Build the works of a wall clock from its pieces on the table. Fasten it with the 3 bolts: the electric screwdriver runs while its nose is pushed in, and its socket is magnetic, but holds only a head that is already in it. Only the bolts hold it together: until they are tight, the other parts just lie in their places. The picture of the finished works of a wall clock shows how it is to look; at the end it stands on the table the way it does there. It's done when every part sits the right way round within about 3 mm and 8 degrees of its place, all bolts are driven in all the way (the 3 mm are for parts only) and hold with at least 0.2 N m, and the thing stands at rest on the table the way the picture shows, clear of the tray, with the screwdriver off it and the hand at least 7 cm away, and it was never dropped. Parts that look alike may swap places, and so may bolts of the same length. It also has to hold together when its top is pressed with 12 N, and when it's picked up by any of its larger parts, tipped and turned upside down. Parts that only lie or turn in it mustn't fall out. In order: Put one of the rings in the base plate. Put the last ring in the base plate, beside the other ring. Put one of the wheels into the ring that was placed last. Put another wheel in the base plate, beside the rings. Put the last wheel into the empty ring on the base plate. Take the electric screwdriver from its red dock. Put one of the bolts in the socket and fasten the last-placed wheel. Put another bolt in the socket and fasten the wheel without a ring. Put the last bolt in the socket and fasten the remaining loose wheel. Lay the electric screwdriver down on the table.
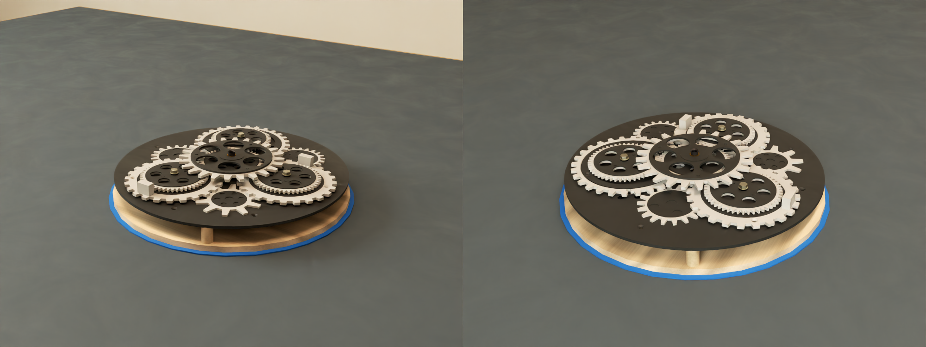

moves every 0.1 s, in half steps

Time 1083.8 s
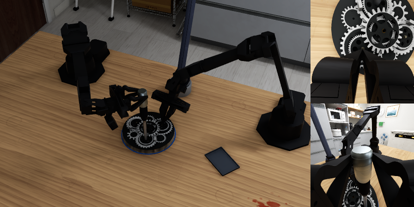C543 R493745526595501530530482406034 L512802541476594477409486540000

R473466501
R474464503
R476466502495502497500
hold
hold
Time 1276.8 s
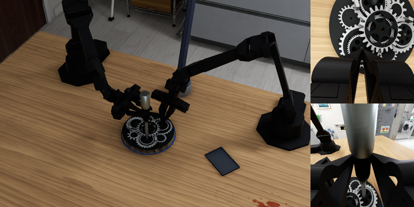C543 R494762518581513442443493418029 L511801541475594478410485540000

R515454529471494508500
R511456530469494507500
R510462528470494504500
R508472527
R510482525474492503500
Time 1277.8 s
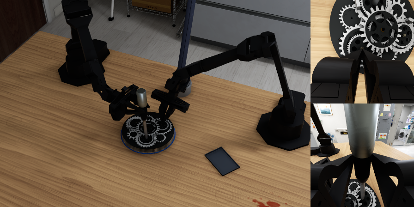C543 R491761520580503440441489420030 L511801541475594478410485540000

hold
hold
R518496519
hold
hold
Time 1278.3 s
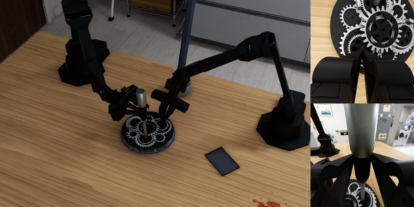C543 R491762520580502440440489420030 L511801541474594478410485541000

hold
hold
hold
hold
hold
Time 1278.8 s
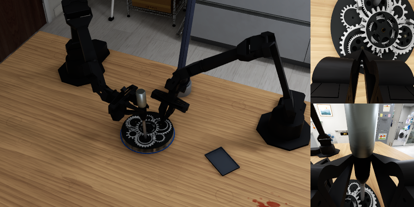C543 R491762520580502440440490421030 L511801541474594478410485541000

hold
hold
hold
hold
hold
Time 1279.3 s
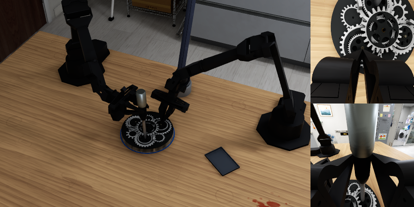C543 R491762520580502440440490421030 L511801541474594478410485541000

hold
hold
hold
hold
hold
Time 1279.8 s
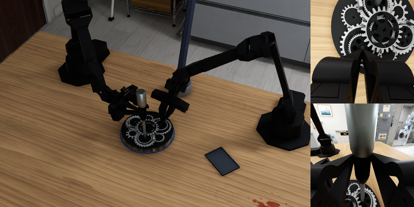C543 R491762520580502440440490420030 L511802542474594478410485541000

hold
hold
hold
hold
L518542501
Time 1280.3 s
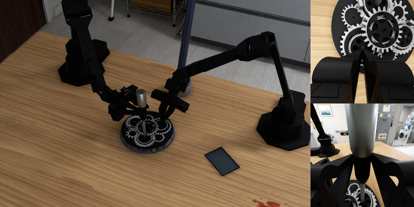C543 R491762520580502440440490421030 L511802542474594478410485541000

hold
hold
hold
hold
hold
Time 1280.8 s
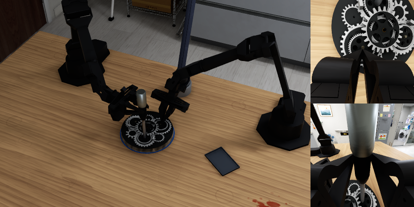C543 R491762520580502440440490421030 L511802542474594478410485541000

hold
hold
hold
hold
hold
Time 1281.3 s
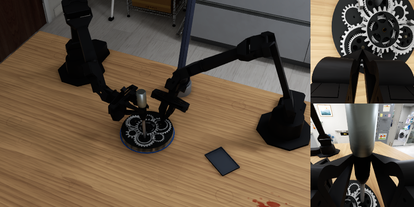C543 R491762520580502440440490420030 L511802542474594478410485541000

hold
hold
hold
hold
hold
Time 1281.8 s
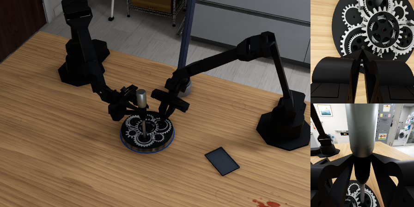C543 R491762520580502440440490420029 L511802542474594478410485541000

hold
hold
hold
hold
hold
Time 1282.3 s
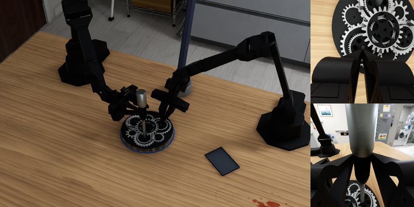C543 R491762520580502440440490420030 L511802542474594478410485541000

R521490519482492509500
R520480522481492508500
R518468526477494506500
R515454529473496504500
R512448528471498502500
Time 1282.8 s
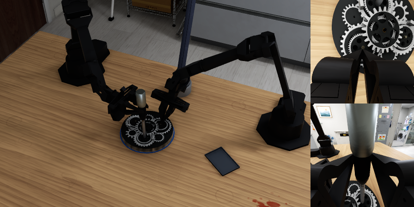C543 R490762521579500438439490422030 L511802542474594478410485541000

R508450527471498502500
R506460521474498503500
R507472515478496502500
R509478511483494501500
R509478505484494500500
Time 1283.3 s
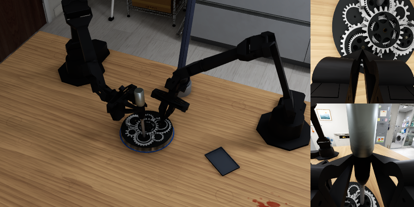C543 R489761521578497437437490423030 L511801542474594478410485541000

R507476499488494497500
R506476498489494499500
R506474495490494497500
R505474493492494499500
R505474493493496501500
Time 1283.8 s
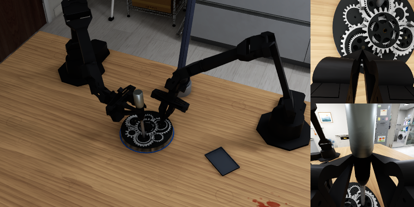C543 R488761520579496439439495421029 L511802542474594478410485541000

R505474493
R505474493491498502500
hold
hold
hold
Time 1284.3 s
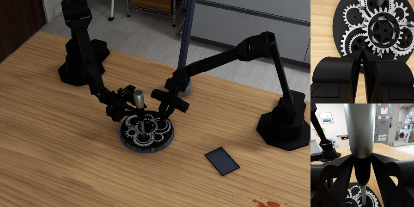C543 R489761520580497439439497421029 L511802542474594478410485541000

hold
hold
hold
hold
R500476497
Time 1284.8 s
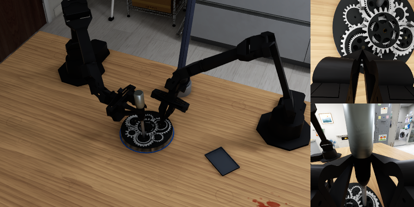C543 R489761520580497439439498420029 L511802542474594478410485541000

hold
hold
hold
hold
R500478497484500505500
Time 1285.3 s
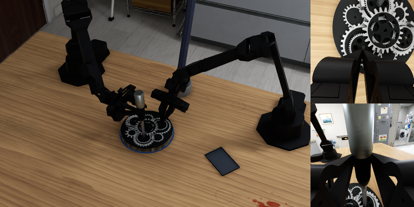C543 R489761520580497440439498420029 L511802542474594478410485541000

hold
hold
hold
hold
hold
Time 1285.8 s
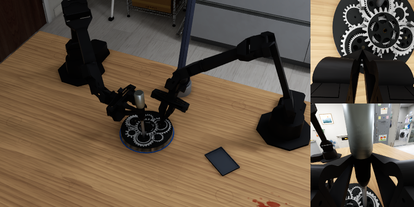C543 R489761520580497440440498420029 L511802542474594478410485541000

hold
hold
hold
hold
hold
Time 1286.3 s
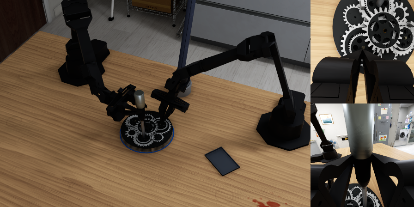C543 R489761520580496440440498420029 L511802542474594478410485541000

hold
hold
hold
hold
hold
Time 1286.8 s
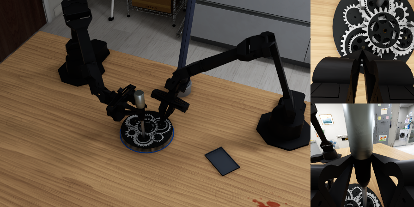C543 R489761520580496440439498420029 L511802542474594478410485541000

hold
hold
hold
hold
hold
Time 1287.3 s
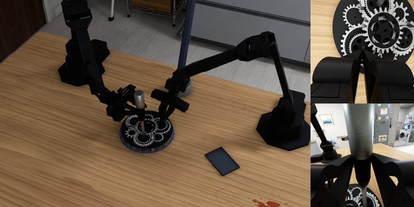C543 R489760520580496439439499420029 L511802542474594478410485541000

hold
hold
hold
hold
R499482498
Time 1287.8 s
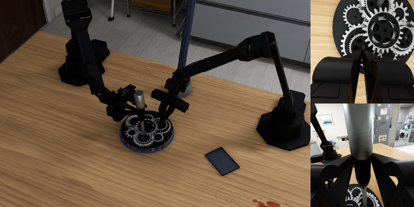C543 R489760520580496440439499420029 L511802542474594478410485541000

hold
hold
hold
hold
hold
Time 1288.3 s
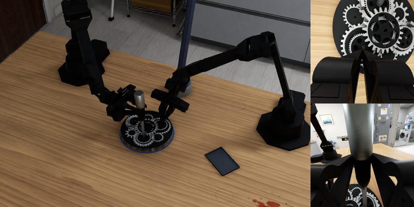C543 R489760520580496440440499420029 L511802542474594478410485541000

hold
hold
R499482498485500507500
R497484500487500503500
R494486499490500500500
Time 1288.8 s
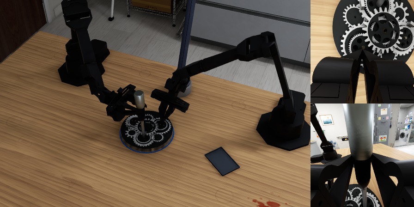C543 R489760519580496440439499420029 L511802542474594478410485541000

R490490500492500496500
R489490499495500494500
R491486495498500494500
R494480489499500496500
R497470490
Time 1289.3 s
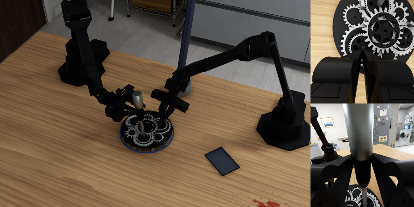C543 R488760519580494440440501420029 L511802542474594478410485541000

R498460488499500498500
R501448489
R503440490496500501500
R507440492494500502500
R508440494494498502500
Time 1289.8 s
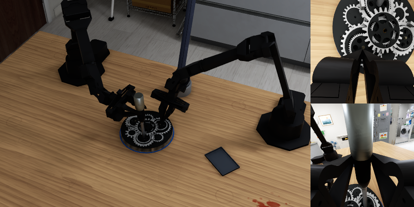C543 R489760517580499440440504420029 L511802542474594478410485541000

R509438495493498503500
R507438497493500503500
R506440498
R503440498
hold
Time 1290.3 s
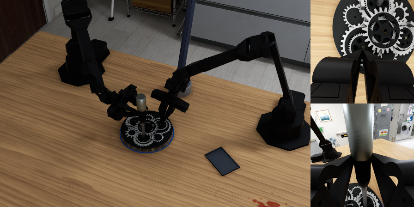C543 R490760517580504440440504420029 L511802542474594478410485541000

R502440499488500497500
hold
R500440500
R500440500
hold
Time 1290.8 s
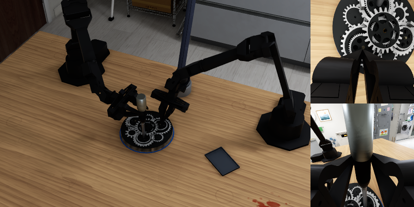C543 R490760516580504441441504420029 L511802542474594478410485541000

hold
hold
hold
hold
hold
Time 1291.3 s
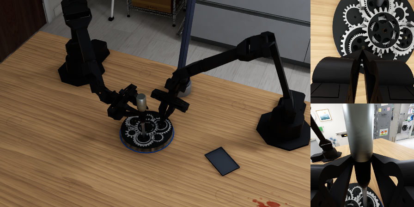C543 R491760517580504441441504420029 L511802542474594478410485541000

hold
hold
hold
hold
hold
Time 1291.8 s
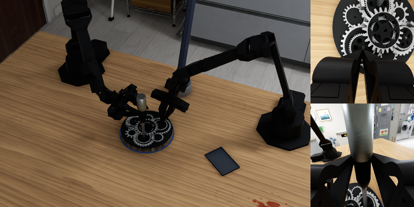C543 R491760517581504441441504420029 L511802542474594478410485541000

hold
hold
hold
hold
hold
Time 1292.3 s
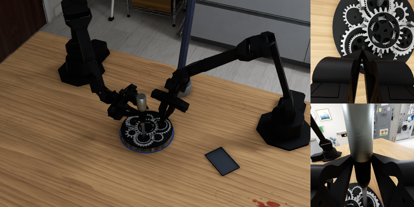C543 R491760517581504441441503419029 L511802542474594478410485541000

hold
hold
hold
hold
hold
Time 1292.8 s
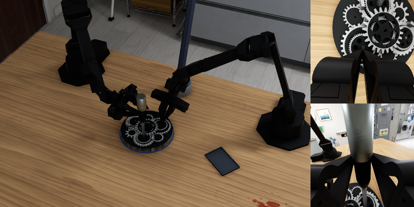C543 R491760517581505441441503420029 L511802542474594478410485541000

hold
hold
hold
hold
hold
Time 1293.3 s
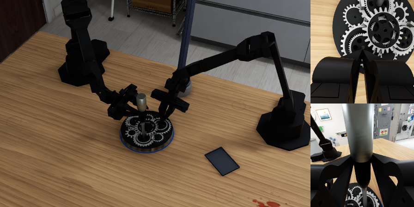C543 R491760517581505441441503420029 L511802542474594478410485541000

hold
hold
hold
hold
hold
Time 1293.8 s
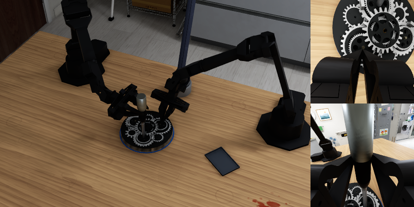C543 R491760517581505441441503419029 L511802542474594478410485541000

hold
hold
hold
hold
hold
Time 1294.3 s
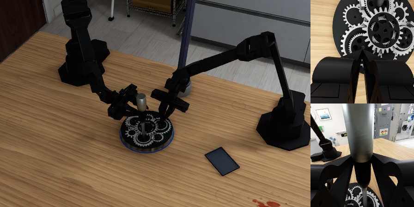C543 R491760517581505441441503420029 L511802542474594478410485541000

hold
hold
hold
hold
hold
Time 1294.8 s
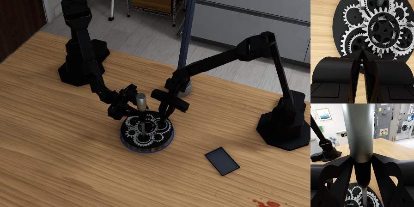C543 R491760517580505441441503420029 L511802542474594478410485541000

R500440500
R501436502
R505432503486500496500
R508430504486500498500
R509430505484498500500
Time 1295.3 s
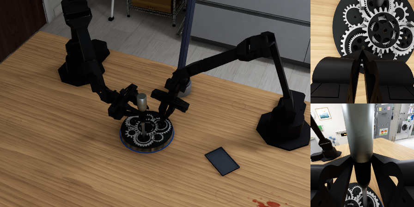C543 R491760517580506441441502420029 L511802542474594478410485541000

R511430507483498501500
R511430507481498502500
R512434508483500504500
R511440514483500504500
R511444517483500504500
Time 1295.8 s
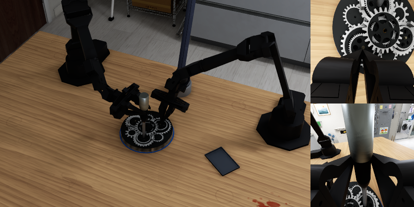C543 R493760517580509441441499419029 L511802542474594478410485541000

R511444520480498503500
R512444521477498503500
R513442523476496502500
R513442523476496502500
R516442523
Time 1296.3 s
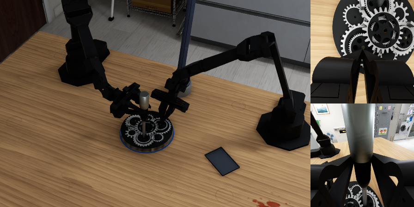C543 R493760518579509440440497420029 L511802542474594478410485541000

R515442522476494502500
hold
hold
hold
hold
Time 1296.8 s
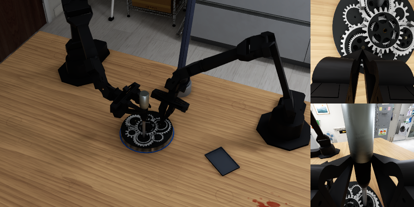C543 R493760519579508440440496420029 L511802542474594478410485541000

R515444519478494502500
hold
hold
hold
hold
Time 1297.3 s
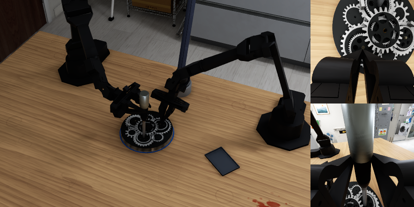C543 R493760519579508439439496420029 L511802542474594478410485541000

hold
hold
hold
hold
hold
